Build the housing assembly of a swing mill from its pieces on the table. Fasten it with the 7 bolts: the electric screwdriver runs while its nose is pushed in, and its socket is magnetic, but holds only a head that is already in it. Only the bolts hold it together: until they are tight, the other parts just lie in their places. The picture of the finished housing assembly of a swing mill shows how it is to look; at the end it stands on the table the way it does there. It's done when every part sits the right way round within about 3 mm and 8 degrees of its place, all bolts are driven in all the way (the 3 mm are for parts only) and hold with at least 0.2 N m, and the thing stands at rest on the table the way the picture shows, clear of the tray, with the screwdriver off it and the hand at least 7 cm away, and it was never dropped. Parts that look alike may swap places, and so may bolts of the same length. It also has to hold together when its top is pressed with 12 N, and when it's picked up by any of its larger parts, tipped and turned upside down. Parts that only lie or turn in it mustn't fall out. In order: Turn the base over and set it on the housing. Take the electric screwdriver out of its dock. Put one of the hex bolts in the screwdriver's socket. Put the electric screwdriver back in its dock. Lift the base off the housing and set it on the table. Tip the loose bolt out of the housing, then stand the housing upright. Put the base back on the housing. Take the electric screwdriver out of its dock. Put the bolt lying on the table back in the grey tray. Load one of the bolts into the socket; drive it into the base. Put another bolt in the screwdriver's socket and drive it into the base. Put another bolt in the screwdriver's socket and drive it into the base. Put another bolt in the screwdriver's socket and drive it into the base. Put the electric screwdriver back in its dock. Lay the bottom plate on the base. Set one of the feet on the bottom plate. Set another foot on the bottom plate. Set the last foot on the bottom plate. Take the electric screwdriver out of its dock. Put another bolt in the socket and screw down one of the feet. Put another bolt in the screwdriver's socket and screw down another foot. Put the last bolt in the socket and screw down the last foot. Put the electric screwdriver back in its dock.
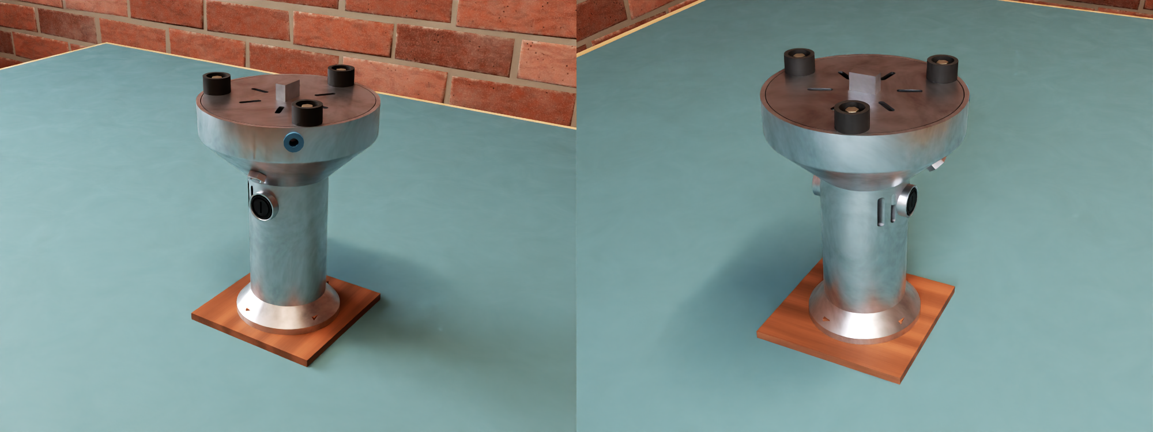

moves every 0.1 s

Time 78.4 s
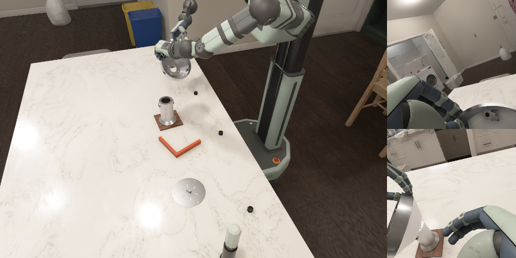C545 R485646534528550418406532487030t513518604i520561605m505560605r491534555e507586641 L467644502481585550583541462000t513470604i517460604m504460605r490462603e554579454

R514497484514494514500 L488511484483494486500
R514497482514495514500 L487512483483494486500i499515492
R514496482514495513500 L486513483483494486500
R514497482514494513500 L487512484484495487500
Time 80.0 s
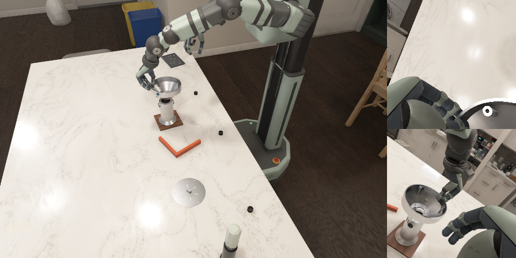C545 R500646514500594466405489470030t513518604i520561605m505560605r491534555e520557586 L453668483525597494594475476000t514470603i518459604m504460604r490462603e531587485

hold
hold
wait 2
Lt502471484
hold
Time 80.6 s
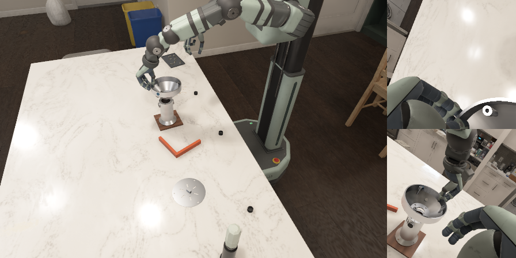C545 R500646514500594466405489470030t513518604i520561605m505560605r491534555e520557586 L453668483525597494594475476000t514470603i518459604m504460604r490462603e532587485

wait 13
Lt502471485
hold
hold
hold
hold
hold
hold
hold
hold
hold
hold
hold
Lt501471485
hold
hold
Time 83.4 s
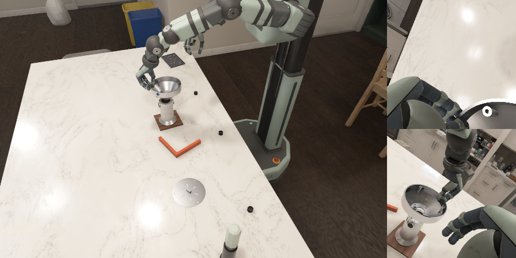C545 R500646514500594466405489470030t513518604i520561605m505560605r491534555e520557586 L453668483525597494594475476000t513470603i518459604m504460605r490462603e531587485

hold
hold
hold
hold
hold
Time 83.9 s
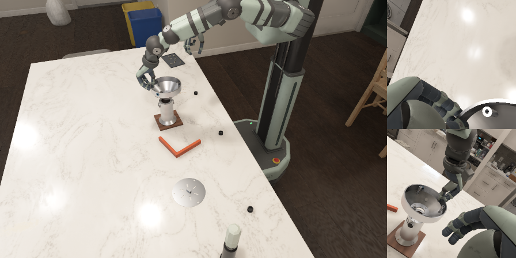C545 R500646514500594466405489470030t513518604i520561605m505560605r491534555e520557586 L453668483525597494594475476000t513470603i518459604m504460605r490462603e531587485

L501502501501502500500
L500505501502503501500
L500507501502504501500
L499506500502505500500
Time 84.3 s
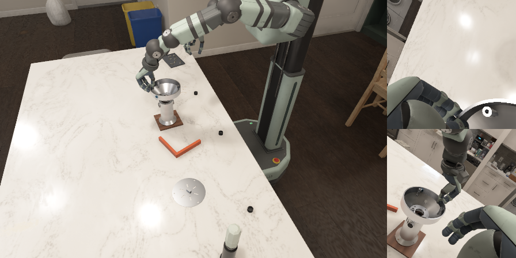C545 R500646514500594466405489470030t513518604i520561605m505560605r491534555e520557586 L453670483523597496593477472000t513470603i518459604m504460604r490462603e531589484

L500506501502504500500
L500504501502503500500
L500502501501502500500
hold
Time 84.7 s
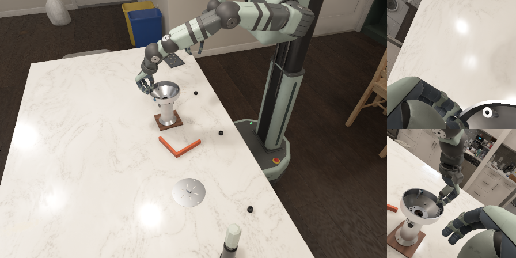C545 R500646514500594466405489470030t513518604i520561605m505560605r491534555e520557586 L452673483523597497592478466000t513470603i518459604m504460605r490462603e530594482

hold
L502498502500500500500m501512493
hold
hold
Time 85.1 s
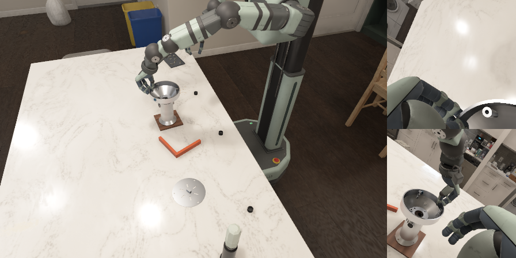C545 R500646514500594466405489470030t513518604i520561605m505560605r491534555e520557586 L452673483522597497592478466000t513470603i518459604m503460605r490462603e531594482

hold
Lm501511493
hold
hold
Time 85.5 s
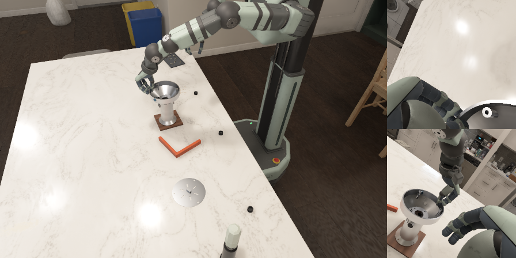C545 R500646514500594466405489470030t513518604i520561605m505560605r491534555e520557586 L452673483522597497592478466000t513470603i518459604m504460605r490462603e531594482

hold
Lm501512492
hold
hold
Lm501511493
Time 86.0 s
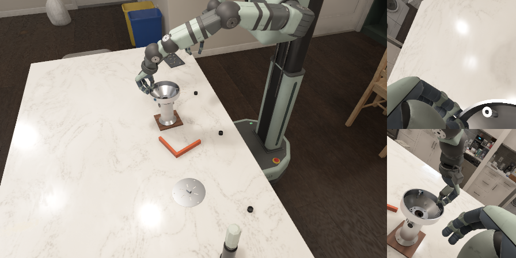C545 R500646514500594466405489470030t513518604i520561605m505560605r491534555e520557586 L452673483522597497592478466000t513470603i518459604m503460605r490462603e531594482

hold
hold
hold
Lm501512493
hold
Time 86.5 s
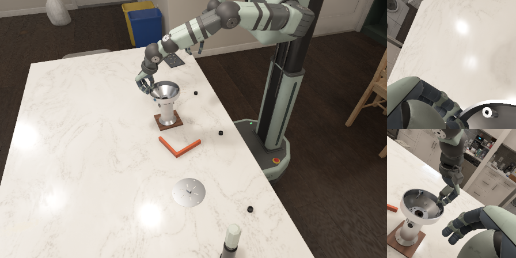C545 R500646514500594466405489470030t513518604i520561605m505560605r491534555e520557586 L452673483522597497592478466000t513470603i518459604m504460605r490462603e531594482

hold
hold
hold
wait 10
L502499501499499499500
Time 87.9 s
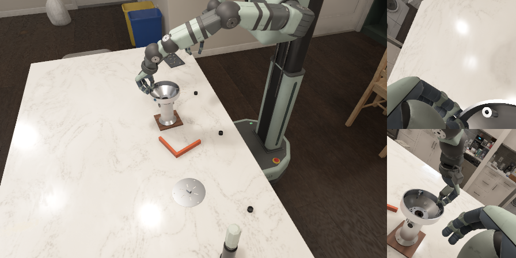C545 R500646514500594466405489470030t513518604i520561605m505560605r491534555e520557586 L452673483522597497592478467000t513470603i518459604m503460605r490462603e531594482

L502500501499498499500
L501501501
hold
hold
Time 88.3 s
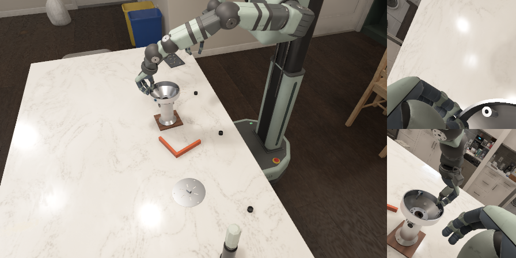C545 R500646514500594466405489470030t513518604i520561605m505560605r491534555e520557586 L451674483523597497592477468000t513470603i518459604m503460605r490462603e530594483

L502499501
hold
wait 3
L501499501
hold
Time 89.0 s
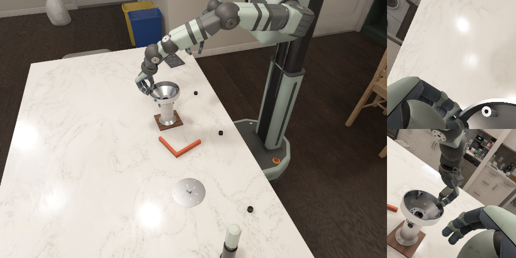C545 R500646514500594466405489470030t513518604i520561605m505560605r491534555e520557586 L451674483523597497592477468000t513470603i518459604m503460605r490462603e530595483

hold
hold
Lt502471485
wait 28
Lt502476489i499512494m501509494
Lt500490497i500505498m500504498
Lt500501500i501500500m500499500
L502499501i501499500r500499500
Lt500500499i500499500r500498500
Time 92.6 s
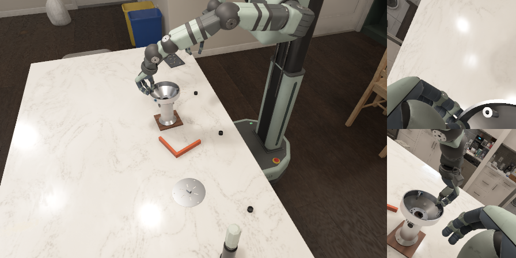C545 R500646514500594466405489470030t513518604i520561605m505560605r491534555e520557586 L451674483523597497592477468001t513472604i518458605m503459605r490462603e530595483

Lt500500499i500499500m500499500
Lt500501500i500497500m500497500r500496500
Lt500505500i500491500m500490500r500493500
Lt500509500i500487500m500486500r500483502
Lt500511500i500486500m500486500r500483500
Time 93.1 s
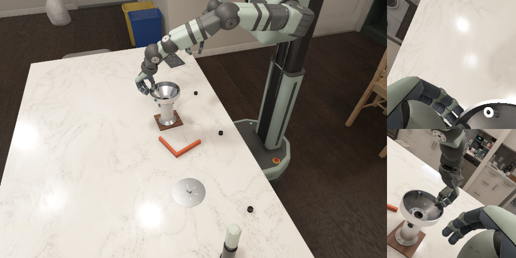C545 R500646514500594466405489470030t513518604i520561605m505560605r491534555e520557586 L451674483523597497592477468013t513477604i518450605m503451605r489453603e530595483

Lt500508501i500489501m500488501r500488500
Lt500503501r500493498
Lr500496499
Lt500498500m500499500
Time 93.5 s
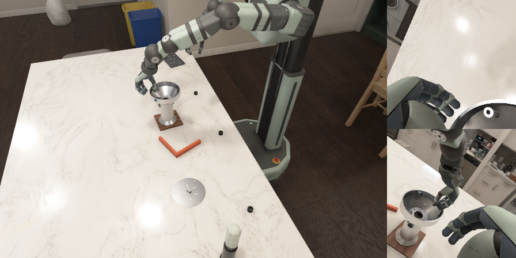C545 R500646514500594466405489470030t513518604i520561605m505560605r491534555e520557586 L451674483523597497592477468032t513484605i518440605m503440606r489440602e530595483

hold
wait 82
R499500504
R495501510500499500500 L502497501
R489501518500498500500 L502495501
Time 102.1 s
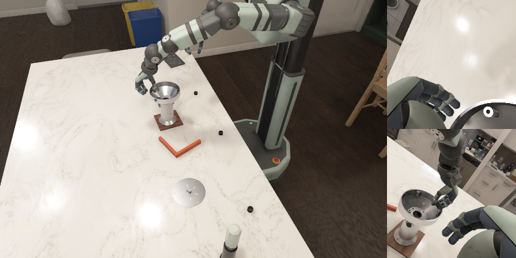C545 R499646516500594466405489470030t513518604i520561605m505560605r491534555e519557588 L452674483523597497592477468030t513482604i518439605m503440605r489439602e530594483

R483502529499496500500e482509540 L501494501
R479501537498495500500 L502494501
R478500543498495500500 L502493502
R478499546498495500500e491521570 L502491502
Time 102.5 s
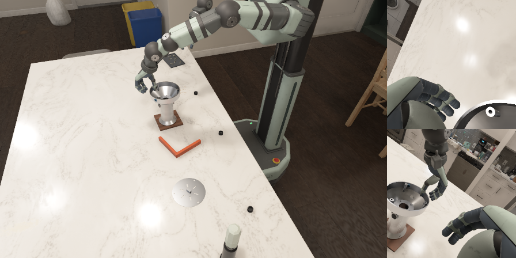C545 R490647530502593464408488464030t513518604i520561605m505560605r491534555e512561610 L452671483523597497592477468030t513482604i518439605m503440605r489439602e531592483

R478499545498495500500 L502490501
R477500544498495501500 L502491501
R476501544498494501500 L501491500
R475501545499494500500 L501491500
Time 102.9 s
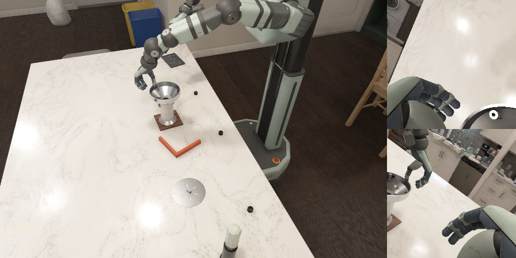C545 R481647548505592461410487458030t513518604i520561605m505560605r491534555e514572640 L452668483523597497592477468030t513482604i518439605m503440605r489439602e531590483

R475501545499495500500 L502491499
R475501544498495501500e517529538 L502492499
R474502542498495501500 L502493499
R474502541499495500500 L502493500
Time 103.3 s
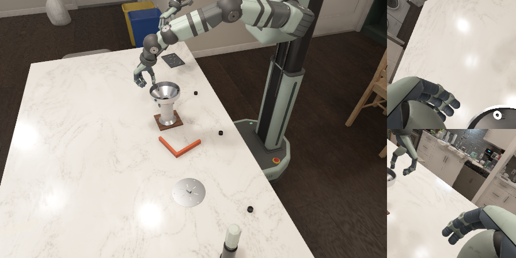C545 R467648570508591459415485450030t513518604i520561605m505560605r491534555e522585658 L452664483523597497592477468030t513482604i518439605m503440605r489439602e532588483

R476502542499495500500 L503493500
R477502542499495500500 L503494499
R479501538499495500500 L502495500
R481500533499496500500 L501495500
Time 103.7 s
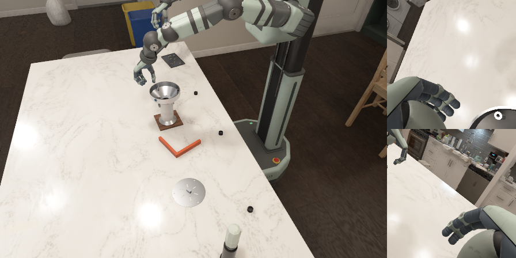C545 R456649588511590458419484444030t513518604i520561605m505560605r491534555e526590664 L452662483523597497592477468030t513482604i518439605m503440605r489439602e532587483

R484500527499497500500 L501495500
R488500520499498500500 L502496500
R492500514500498501500 L502497499
R496499508500499501500 L502497499
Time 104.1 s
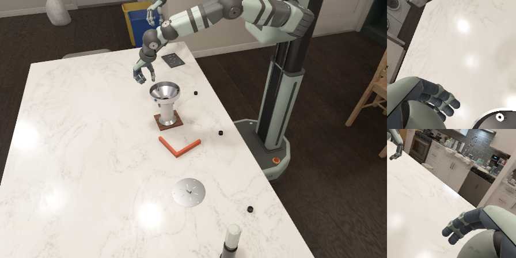C545 R450649598513589457421483441030t513518604i520561605m505560605r491534555e525591663 L452660484523597497592477468030t513482604i518439605m503440605r489439602e532586483

hold
hold
hold
hold
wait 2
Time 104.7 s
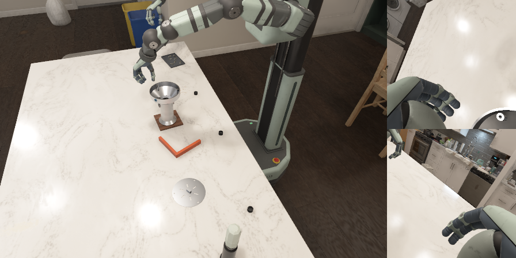C545 R449649599513589457421482441030t513518604i520561605m505560605r491534555e525591663 L452660484523597497592477468030t513482604i518439605m503440605r489439602e532586483

B499505500
B498512500
B498521500
B497529500
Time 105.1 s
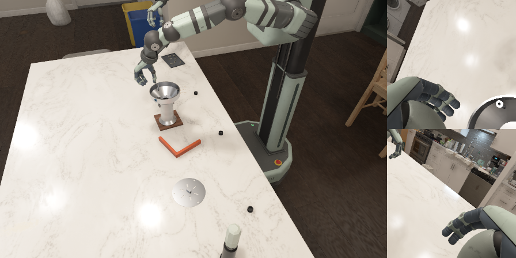C545 R451650595513589456421482441030t513518604i520561605m505560605r491534555e527591659 L453660480523597496592477468030t513482604i518439605m503440605r489439602e535586478

B495537500
L503500498 B494544500
B494550500
B493556500
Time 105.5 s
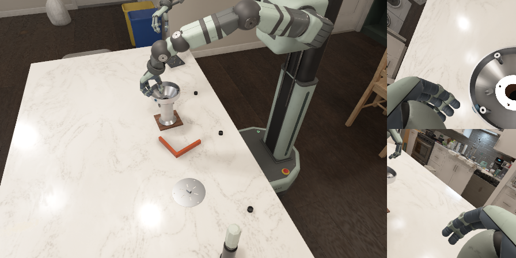C545 R461649574513589457421482441030t513518604i520561605m505560605r491534555e535591641 L463660459523597497592477468030t513482604i518439605m503440605r489439602e542586461

B492561500
B492563500
B492566500
B492568500
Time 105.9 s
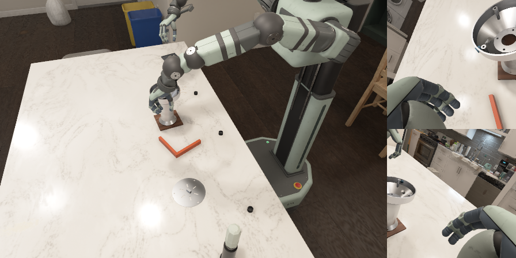C545 R471649551513589457421482441030t513518604i520561605m505560605r491534555e547591615 L473660436523597497592477468030t513482604i518439605m503440605r489439602e554586435

B492567500
B491568500
B492564500
B493561500
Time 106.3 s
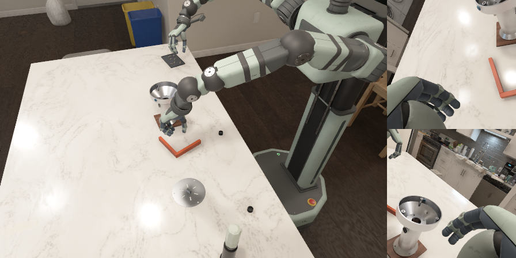C545 R483649523513589457421482441030t513518604i520561605m505560605r491534555e559591588 L486660408523597497592477468030t513482604i518439605m503440605r489439602e566586408

B493557500
B493551500
B494546500
B495539500
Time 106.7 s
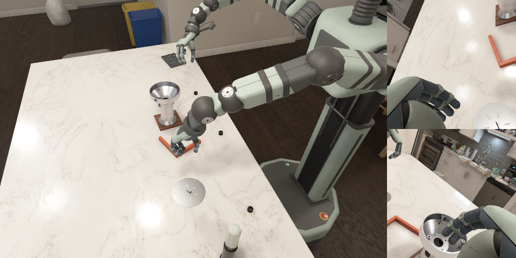C545 R494649499513589457421482441030t513518604i520561605m505560605r491534555e568591566 L496660384523597497592477468030t513482604i518439605m503440605r489439602e576586386

R501500502 B496532500
B497524500
B498516500
hold
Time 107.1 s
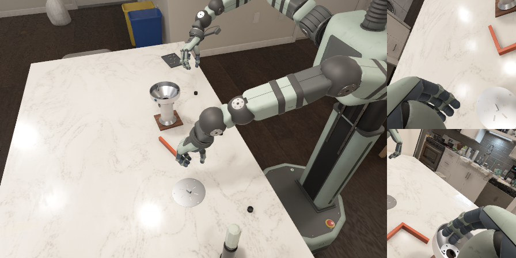C545 R498649490513589457421483441030t513518604i520561605m505560605r491534555e573591556 L500660375523597497592477468030t513482604i518439605m503440605r489439602e581586376

hold
hold
hold
hold
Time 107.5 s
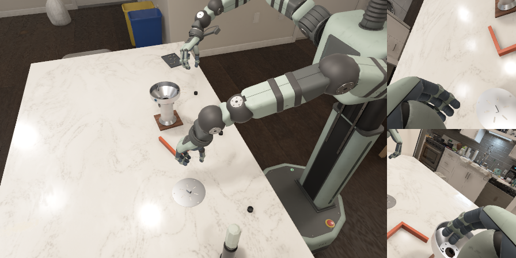C545 R497650492513589456421482441030t513518604i520561605m505560605r491534555e573591556 L500660377523597497592477468030t513482604i518439605m503440605r489439602e581586376

hold
hold
hold
hold
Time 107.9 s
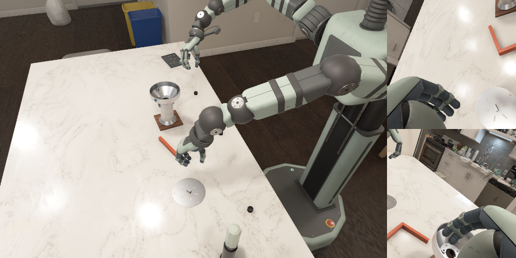C545 R498649491513589457421482441030t513518604i520561605m505560605r491534555e573591556 L500660376523597497592477468030t513482604i518439605m503440605r489439602e581586376

hold
hold
hold
hold
hold
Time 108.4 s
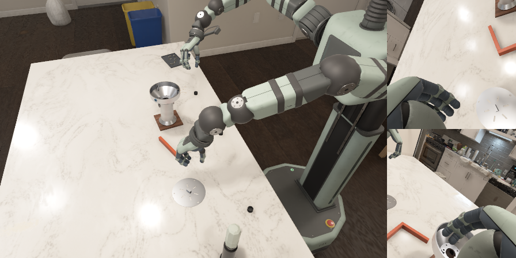C545 R498649491513589457421482441030t513518604i520561605m505560605r491534555e573591556 L500660376523597497592477468030t513482604i518439605m503440605r489439602e581586376

hold
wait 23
L505499499502500500500t500503500i500497500m500497500r500497500
L511500499507500500500t500506500i500494500m500493500r500494500
L519501499513500501500t500509500i500491500m500490500r500491500
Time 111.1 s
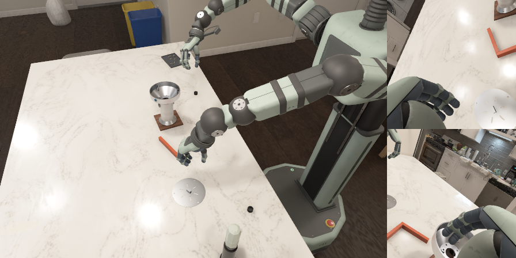C545 R498649491513589457421482441030t513518604i520561605m505560605r491534555e573591556 L502660376524597501592478467035t513484604i518437606m503437605r489436602e582585373

L527500498519500501500t500511500i500489500m500489500r500489500
L531500498523499501500t500512500i500488500m500489500r500488500
L533503498527497502500t500512500i500488500m500489500r500488500
L531504496528495503500t500512500i500489500m500489500r500490500
